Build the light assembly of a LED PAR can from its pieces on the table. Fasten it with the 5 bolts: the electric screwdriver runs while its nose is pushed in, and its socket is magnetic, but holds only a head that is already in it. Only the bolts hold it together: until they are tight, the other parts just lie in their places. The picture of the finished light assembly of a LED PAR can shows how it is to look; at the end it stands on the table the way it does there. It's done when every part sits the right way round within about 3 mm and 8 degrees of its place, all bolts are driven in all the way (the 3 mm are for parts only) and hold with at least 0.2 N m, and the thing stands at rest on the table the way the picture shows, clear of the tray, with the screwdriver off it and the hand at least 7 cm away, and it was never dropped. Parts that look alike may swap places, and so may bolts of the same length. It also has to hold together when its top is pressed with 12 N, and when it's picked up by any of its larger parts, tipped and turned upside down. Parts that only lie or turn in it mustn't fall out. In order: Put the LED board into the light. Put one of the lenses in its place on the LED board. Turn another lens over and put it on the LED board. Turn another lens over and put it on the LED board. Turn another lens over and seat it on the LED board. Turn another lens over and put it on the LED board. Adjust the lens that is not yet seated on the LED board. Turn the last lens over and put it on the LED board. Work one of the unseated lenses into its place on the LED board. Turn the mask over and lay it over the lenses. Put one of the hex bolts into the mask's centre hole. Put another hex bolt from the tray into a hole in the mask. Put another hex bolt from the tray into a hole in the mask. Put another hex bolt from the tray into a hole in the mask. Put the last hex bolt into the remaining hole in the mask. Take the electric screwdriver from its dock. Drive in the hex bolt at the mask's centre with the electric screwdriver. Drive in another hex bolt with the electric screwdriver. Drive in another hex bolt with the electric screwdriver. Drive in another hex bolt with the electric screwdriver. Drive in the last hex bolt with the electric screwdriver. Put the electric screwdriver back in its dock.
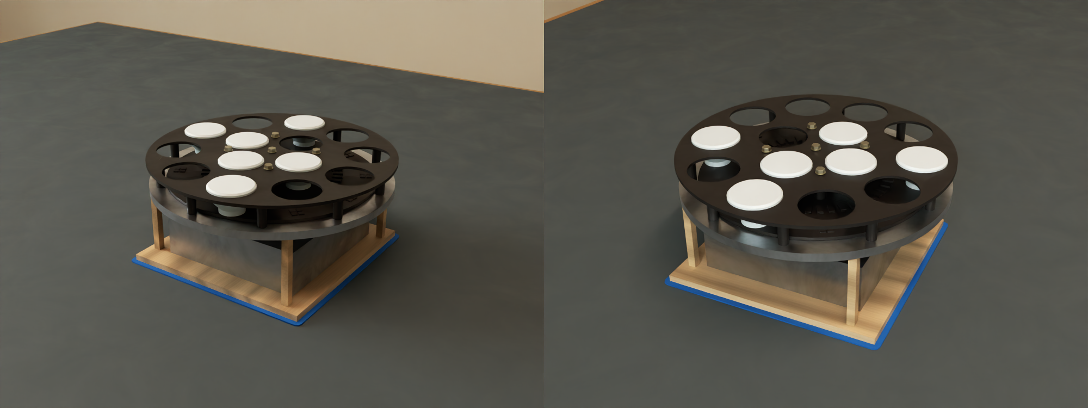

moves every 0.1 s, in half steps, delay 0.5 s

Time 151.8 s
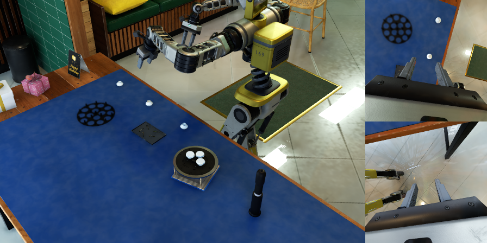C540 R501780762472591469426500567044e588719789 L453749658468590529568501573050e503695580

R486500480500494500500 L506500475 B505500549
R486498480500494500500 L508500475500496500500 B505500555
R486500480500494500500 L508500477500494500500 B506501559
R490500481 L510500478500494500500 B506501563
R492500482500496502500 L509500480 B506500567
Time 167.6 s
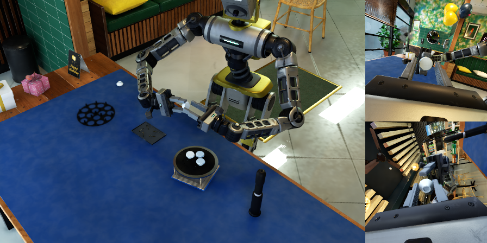C540 R504745573581476447520597487036e454751674 L504744573418481554555500583046e613764576

L500498500500500500487
hold
R499500498500502500500
hold
hold
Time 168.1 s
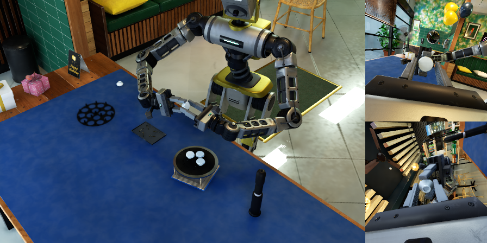C540 R504745573581476447520597487036e454751674 L502745575418481554555500584046e611764577

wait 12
R498500500500500500514
hold
R500500500
hold
L502500499
R498502501 L505500497
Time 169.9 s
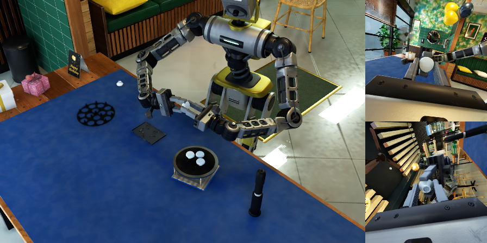C540 R504744573581476447520597487041e454751674 L502745575418482554555500584036e611764577

R495504505 L508498494
R485504509 L515496491
R480506514 L520496486499500498500
R474512520503500503500 L523500483495500495500
R472520532506500508500 L524508479491500487500
R470530548512500517500 L523524475485500476500
R468540562520500526500 L521538472478500466500
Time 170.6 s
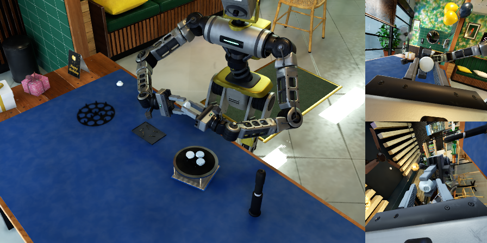C540 R504745573581476447520597487050e454751674 L503745575418481554555500584036e612764576

R465548576527500531500 L522548468473500460500
R463556586531500534504 L523554466470502456500
R464560590532500537500 L523558466469502451500e511438464
R465562590532500539500 L523556464467500451500
R465564592534500539500 L524556463466500453500
